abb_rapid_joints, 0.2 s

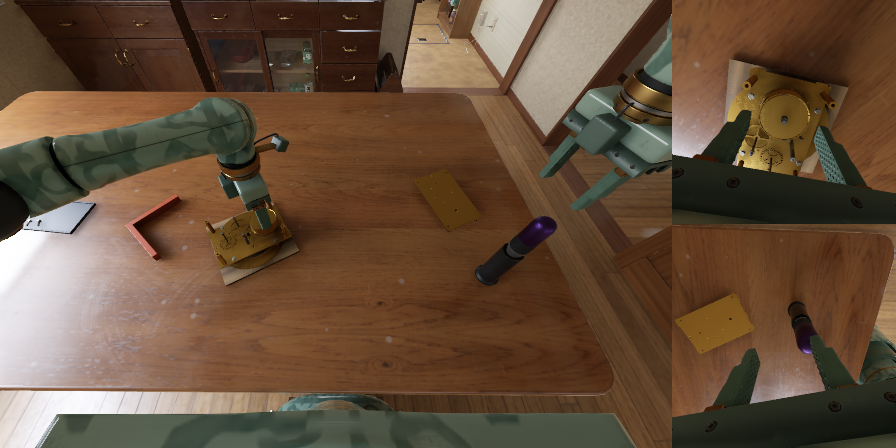R joints 88 68 -62 115 -138 136 -110, 436 -345 249, 0 0 -100, -97 -25 0, 56. L joints 84 36 -85 96 110 -106 33, 513 166 89, 0 0 -100, -87 -49 0, 70. Torso joints 271. Base. Head 0 55. Camera 166 0 535, 57 0 -82, 0 -100 0
T_ROB_R: MoveAbsJ [87.7,68.5,-61.8,114.8,-138.2,135.9,-109.8], vmax, fine, tool0;
T_ROB_R: g_MoveTo 56.4;
T_ROB_L: MoveAbsJ [84.4,35.8,-84.7,96.0,110.3,-105.8,33.0], vmax, fine, tool0;
T_ROB_L: g_MoveTo 70.4;
Set_torso [271.1];
Set_base [0.0,0.0,0.0];
Set_head [-0.1,55.0];

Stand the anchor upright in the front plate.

T_ROB_L: MoveAbsJ [85.9,36.0,-84.8,96.7,112.3,-107.0,33.9], vmax, fine, tool0;
Set_base [0.0,-0.1,0.0];
